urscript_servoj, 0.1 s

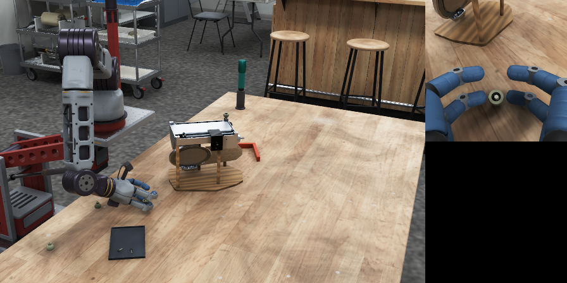R joints 62 59 101 52 73 -72, 663 -292 26, 45 76 -47, 86 -51 0, 26, tips 18 -21 131, 18 21 131, -18 21 131, -18 -21 131. Torso joints 380. Base. Camera 1390 -1491 825, -36 84 -40, 91 41 2
servoj([1.0805, 1.0264, 1.7711, 0.9044, 1.2796, -1.2609])
rq_move(202)
set_thumb([0.018, -0.021, 0.131])
set_index([0.018, 0.021, 0.131])
set_middle([-0.018, 0.021, 0.131])
set_ring([-0.018, -0.021, 0.131])
set_torso([0.380])
set_base([0.000, 0.000, 0.0000])

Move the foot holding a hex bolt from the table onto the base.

servoj([1.0799, 1.0295, 1.7722, 0.9047, 1.2758, -1.2638])
set_index([0.018, 0.022, 0.131])
